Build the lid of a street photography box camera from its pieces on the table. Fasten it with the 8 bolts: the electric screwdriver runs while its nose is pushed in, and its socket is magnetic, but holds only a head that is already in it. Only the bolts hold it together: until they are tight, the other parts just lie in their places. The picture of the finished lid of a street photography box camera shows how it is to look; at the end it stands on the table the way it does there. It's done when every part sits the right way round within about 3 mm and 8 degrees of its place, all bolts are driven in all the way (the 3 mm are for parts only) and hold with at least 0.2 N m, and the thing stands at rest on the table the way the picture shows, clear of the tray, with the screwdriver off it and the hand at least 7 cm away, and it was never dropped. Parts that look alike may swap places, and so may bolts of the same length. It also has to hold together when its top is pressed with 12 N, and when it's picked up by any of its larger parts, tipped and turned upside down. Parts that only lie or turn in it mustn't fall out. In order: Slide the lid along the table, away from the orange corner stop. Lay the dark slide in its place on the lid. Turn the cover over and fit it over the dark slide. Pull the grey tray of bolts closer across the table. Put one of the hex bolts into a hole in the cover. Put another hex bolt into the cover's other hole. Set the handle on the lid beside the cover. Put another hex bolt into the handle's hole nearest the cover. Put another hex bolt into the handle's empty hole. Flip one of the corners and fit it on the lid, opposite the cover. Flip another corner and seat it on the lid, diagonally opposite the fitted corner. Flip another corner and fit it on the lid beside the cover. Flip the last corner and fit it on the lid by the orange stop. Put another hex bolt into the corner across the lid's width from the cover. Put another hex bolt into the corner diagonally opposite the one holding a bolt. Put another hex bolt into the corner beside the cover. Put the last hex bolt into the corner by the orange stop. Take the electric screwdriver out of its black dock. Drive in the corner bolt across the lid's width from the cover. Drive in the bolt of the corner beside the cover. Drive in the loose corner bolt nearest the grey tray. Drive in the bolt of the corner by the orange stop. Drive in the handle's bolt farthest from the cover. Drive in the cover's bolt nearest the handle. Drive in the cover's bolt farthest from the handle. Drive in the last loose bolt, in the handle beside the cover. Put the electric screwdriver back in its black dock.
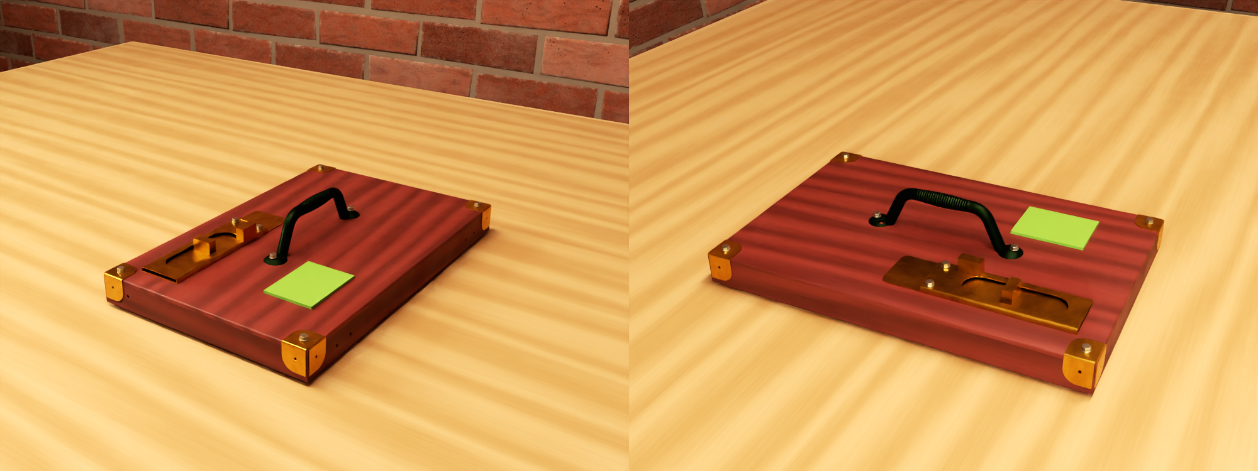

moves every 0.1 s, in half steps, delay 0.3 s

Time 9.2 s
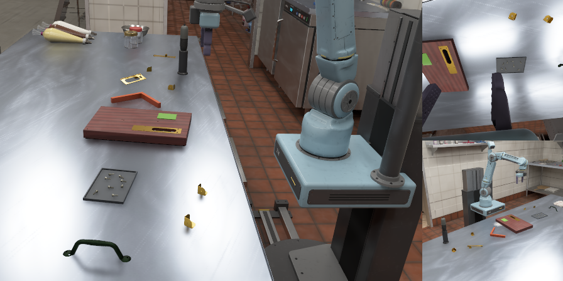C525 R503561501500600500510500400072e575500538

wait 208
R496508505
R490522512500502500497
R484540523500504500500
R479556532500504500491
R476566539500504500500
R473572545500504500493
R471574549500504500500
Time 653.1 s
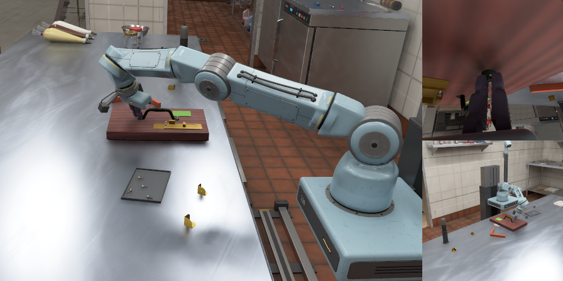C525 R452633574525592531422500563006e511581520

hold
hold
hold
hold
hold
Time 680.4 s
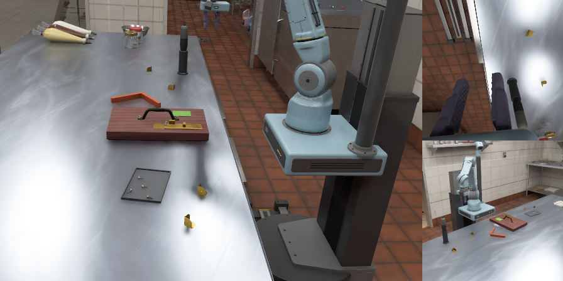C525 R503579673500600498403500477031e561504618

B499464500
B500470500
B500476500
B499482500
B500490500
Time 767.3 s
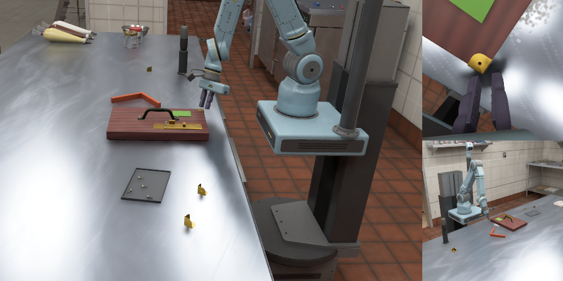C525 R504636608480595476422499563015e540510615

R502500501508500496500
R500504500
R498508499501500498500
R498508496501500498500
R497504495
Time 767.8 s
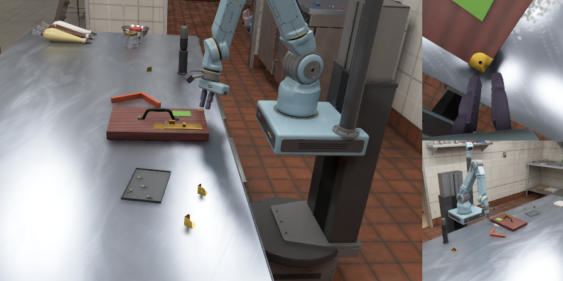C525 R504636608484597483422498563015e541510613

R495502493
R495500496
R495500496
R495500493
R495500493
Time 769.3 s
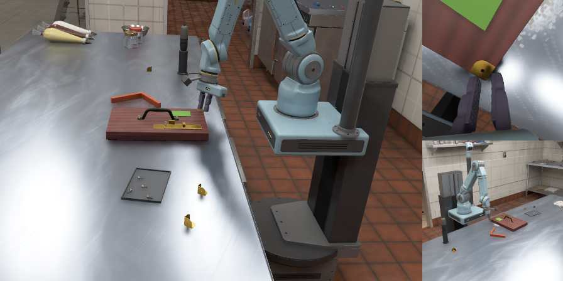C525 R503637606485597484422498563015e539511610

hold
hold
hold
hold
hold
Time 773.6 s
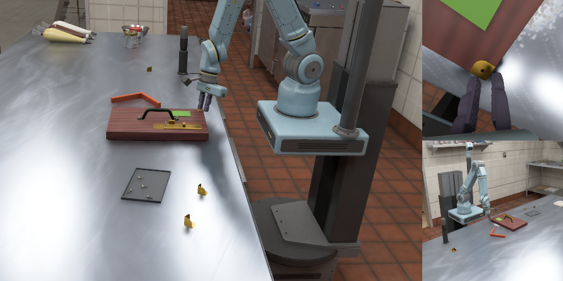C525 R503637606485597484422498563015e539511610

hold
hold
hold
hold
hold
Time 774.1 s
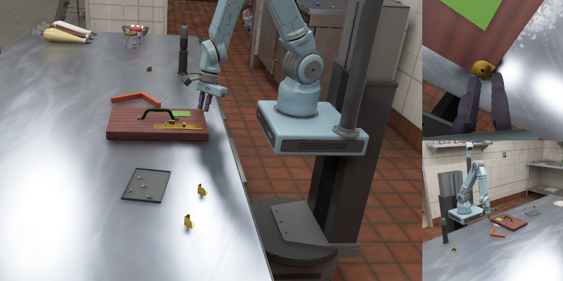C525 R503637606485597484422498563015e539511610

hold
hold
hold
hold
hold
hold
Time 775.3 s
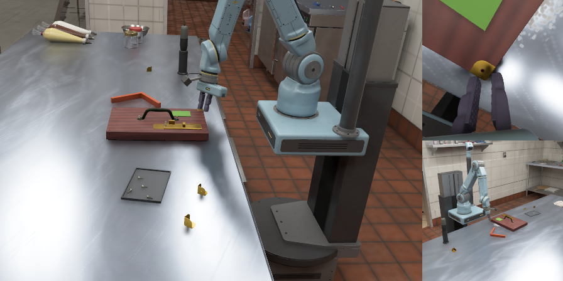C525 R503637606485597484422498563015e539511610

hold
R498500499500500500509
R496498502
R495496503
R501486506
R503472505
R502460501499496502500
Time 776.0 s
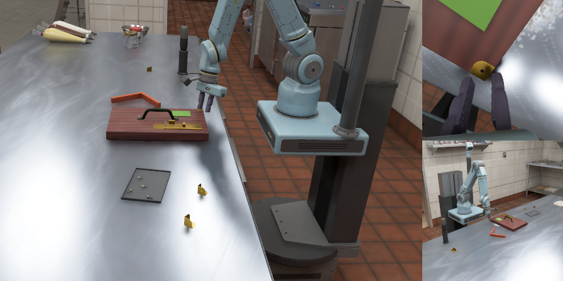C525 R502637607485597484422498562024e539512610

R499452486499488502500
R499450453499478502504
R502452419496472502500
R501460403496470502500
R504466400496468502500
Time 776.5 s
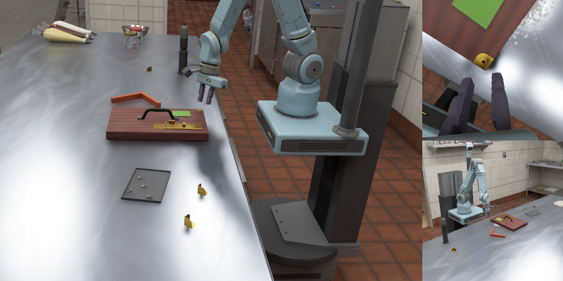C525 R502629606485597482419498559024e548507610

R505472396494470501500
R505476396494472501504
R503476394496470502500
R502476396496472502500
R500478395494472501500
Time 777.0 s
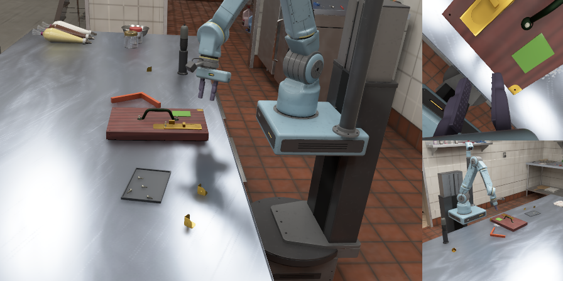C525 R503618581489596475406499535028e558505603

R500480392494472501504
R500482395496472499500
R502482396496472499500
R502486393494472501500
R503488392494472501500
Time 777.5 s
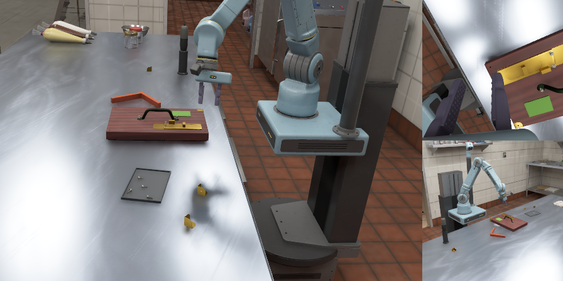C525 R503612552496595469400499508036e559507594

R503492392494472498500
R502494396494472498504
R500494395496470499500
R499496396496470499500
R500502395494470498497
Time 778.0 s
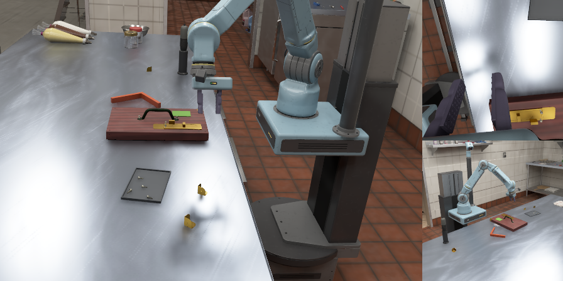C525 R504608522506593465402499482036e554515581

R501510398494468498500
R502520412494468498500
R502528434494472498500
R499532466496484499500
R499532489498494499500
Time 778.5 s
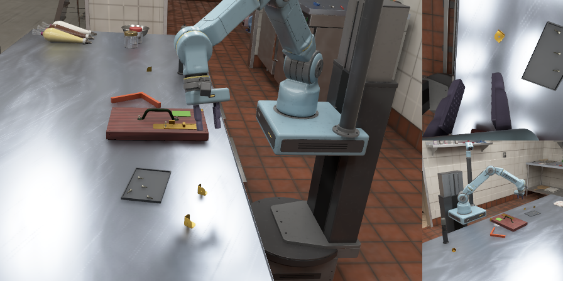C525 R504608493518592465411500454038e546530566

R500518500
hold
hold
hold
hold
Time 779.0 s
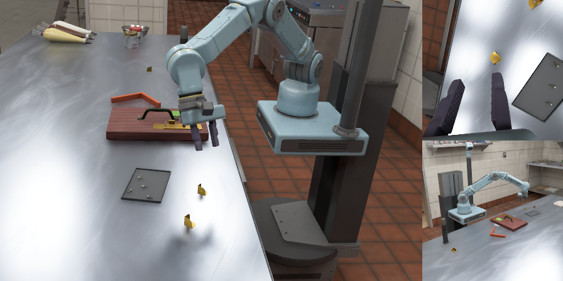C525 R504616484525591466419500442037e541541560

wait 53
R499490502500498500500
R499472502
R499462507497490497500
R501464514494480495500
R498476524492472494500
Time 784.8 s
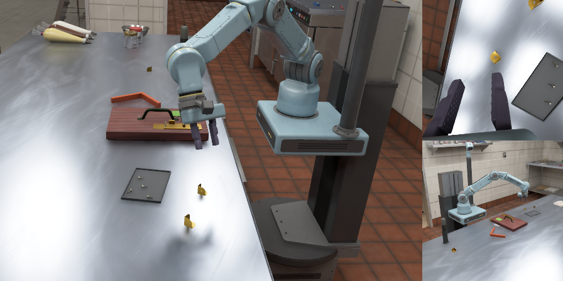C525 R504614485525591466419500441037e541540560

R502486530491468492500
R502494535490466490500
R501500537492466488500
R498506540493466489500
R500512541494466488500
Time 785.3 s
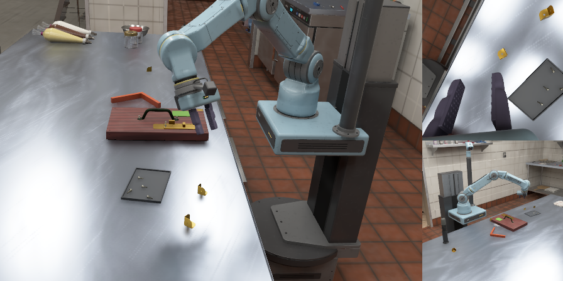C525 R504607490537587467434499425037e537538566

R501516540494468488500
R499516536496472489500
R500512528496476492500
R499508520498484493500
R500504513500492497500
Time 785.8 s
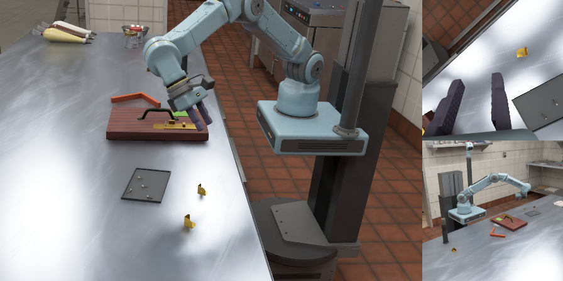C525 R504609501555580476461499408038e528541571

R501502506500496500500
hold
hold
hold
hold
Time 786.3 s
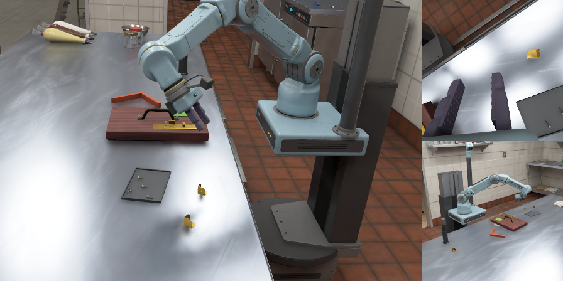C525 R504611505560578481471499404037e525544572

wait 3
B500504500
B500514500
B500528500
B500541500
B501551500
B501556499
B500557499
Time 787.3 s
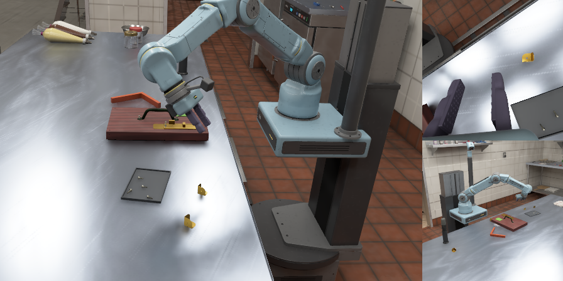C525 R505611500560578481471499404038e525544566

B501555500
B501549500
B500539500
B500526500
R499500502 B500512500
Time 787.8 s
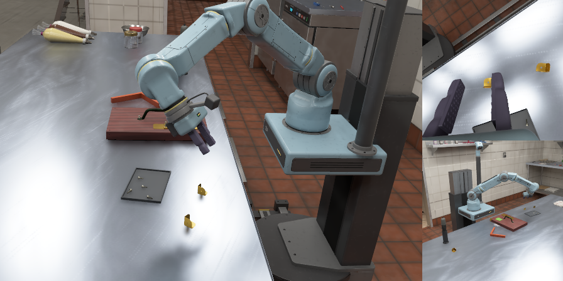C525 R507611470560578481471499404037e528544537

hold
hold
hold
hold
hold
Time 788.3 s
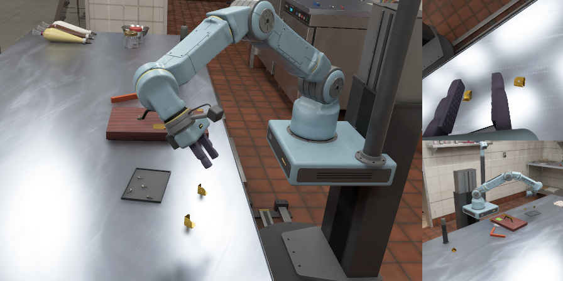C525 R509611457560578481471499404037e529544524

hold
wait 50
R499504507500494497500
R500508516498488496500
R501516524498480493500
R502520532499474489500
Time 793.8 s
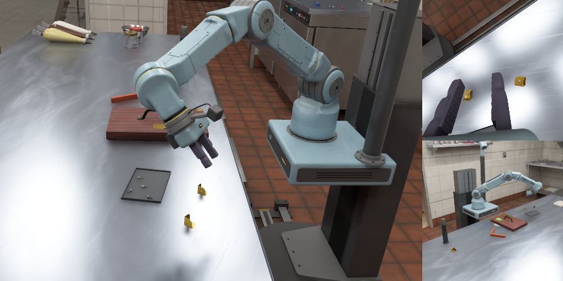C525 R509611458560577481471499404037e529544525

R499526536500470487500
R500532538500468487500
R500536538500466487500
R501540537500466487500
R502544535501466486500
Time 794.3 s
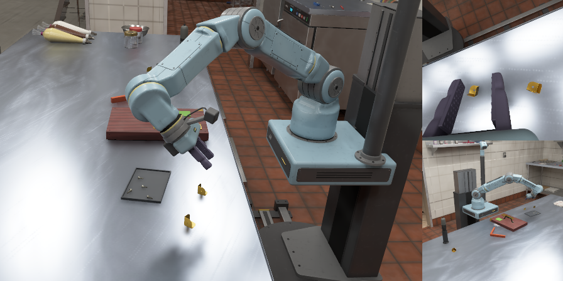C525 R509616466570571495494500400037e524550525

R502546535503466487500
R501548527504468488500
R500550518503472490500
R501546508502484494500
R499534504501494498500
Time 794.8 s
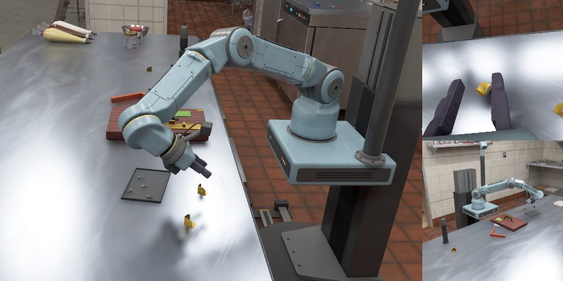C525 R509628476576562520525500403038e519562524

R499520502
hold
hold
hold
hold
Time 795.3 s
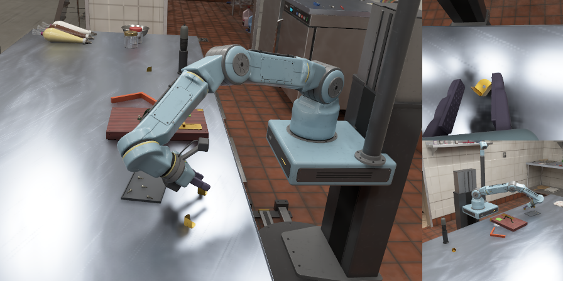C525 R509637478576559529536500407037e517572520

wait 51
R500502500
R500510500
R500520500500502500500
R502522501
R499518504500502500500
R497510503
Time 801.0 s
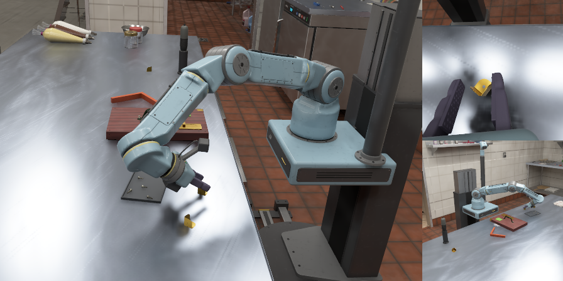C525 R509638478576559529535500406037e517573520

hold
hold
R500500500500500500488
hold
hold
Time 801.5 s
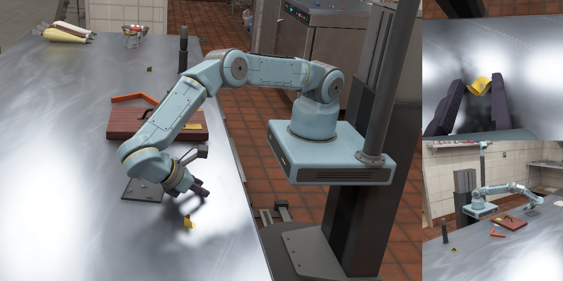C525 R509642478576559527534500406037e516575520

hold
hold
R500500500500500500493
R500500500500500500504
hold
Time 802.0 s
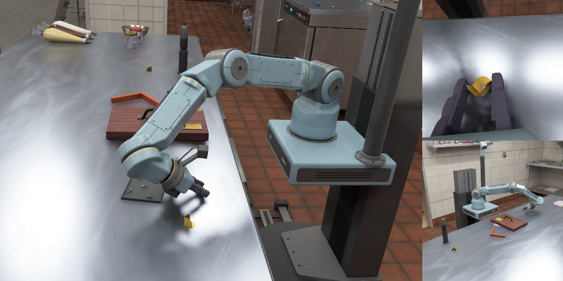C525 R509642478576559527534500406030e516575520

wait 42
R500498500
R500486500
R500470500500502500500
R500464503498506506500
R499468507496512515500
R498474512494518523500
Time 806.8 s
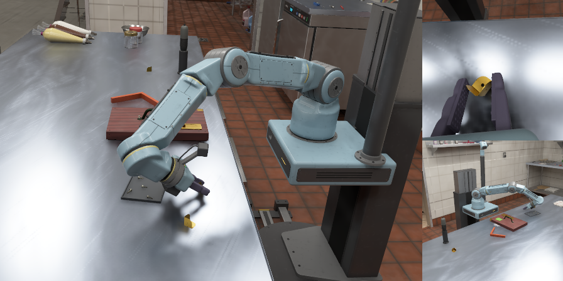C525 R509639478576559527534500406030e517574520

R497482516493522528500
R496486520493522531500
R495488522493522531500
R495490522495522532500
R495492525498522532500
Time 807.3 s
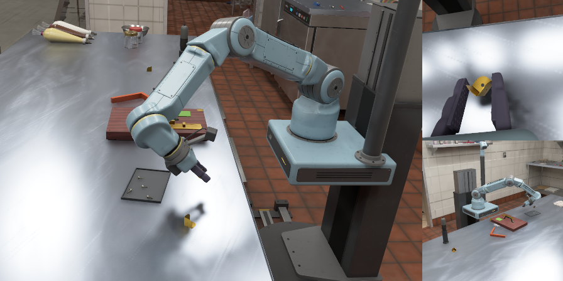C525 R509633481567573513519500402030e519556527

R495494525500522531500
R497494523500522531500
R497496523500522531500
R495498525502522532500
R495498525505522532500
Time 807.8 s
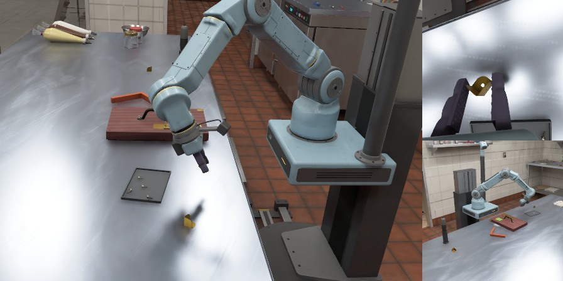C525 R507630487544590499498500400030e528536535

R497498526506524531500
R495500525507522529500
R497502523507522529500
R497504523509522530500
R495504525512522530500
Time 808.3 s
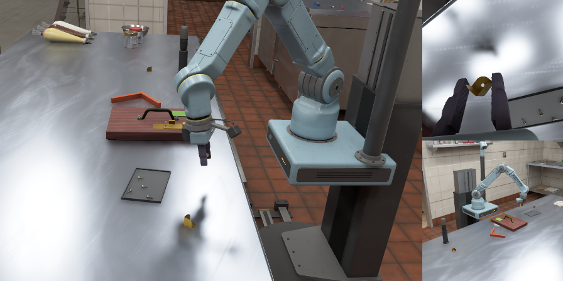C525 R506630494515599496476500403030e541524537

R497506526513522529500
R498508524514524527500
R497510523514524527500
R496510517515522525500
R497512516517520524500
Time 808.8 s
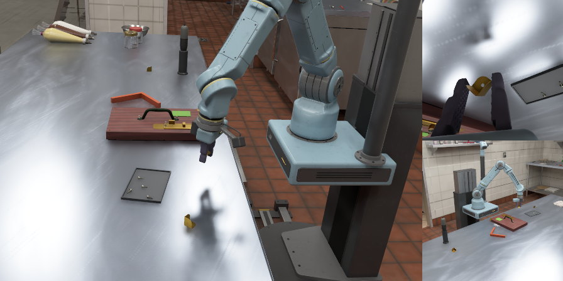C525 R506631501488599505456500410030e554519531

R499514514516518521500
R498516512513516519500
R498518509511514514500
R499524504508508509500
R499528502
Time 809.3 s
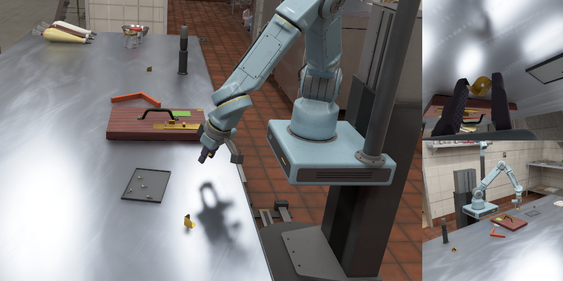C525 R505635506469592523440500420030e568524516

R500520500
R500508500500500500500
hold
hold
hold
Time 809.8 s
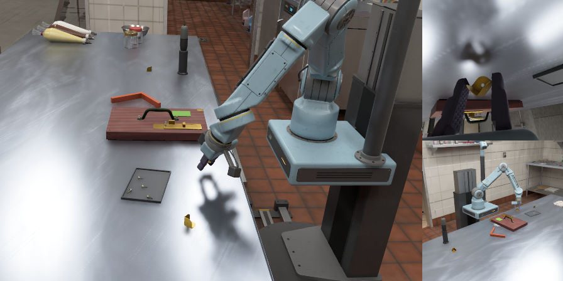C525 R505640507465589529436500423030e571531507

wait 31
R502504501
R502508501
R500508500
R500506500500500500514
R500504500500500500505
hold
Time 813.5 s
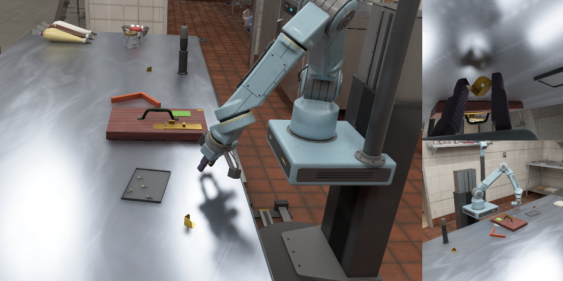C525 R505641507465589529436500423030e571532507

hold
R500500500500500500508
R500500497
R497500495
R497500495
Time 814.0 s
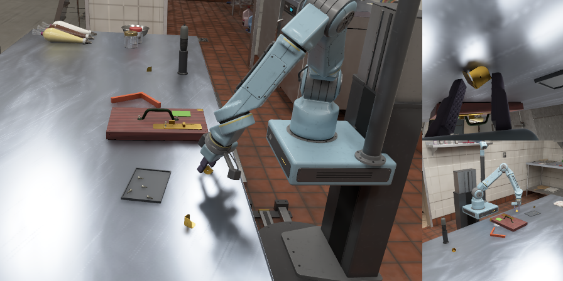C525 R505642507465589529436500423035e571532506

hold
hold
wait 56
R500494500
R500484500
R500480500497500497500
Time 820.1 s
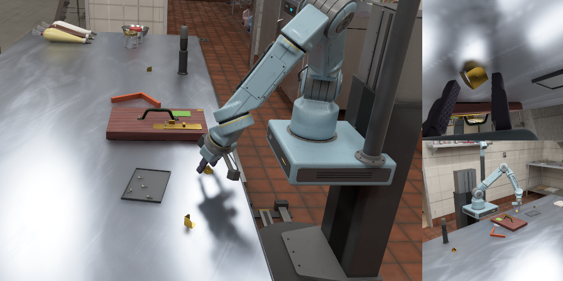C525 R504642506465589529436500423044e571533506

R500488500494500492500
R499498502490500487500
R499502502489498486500
R499500502485498483500
R500500500484498479500
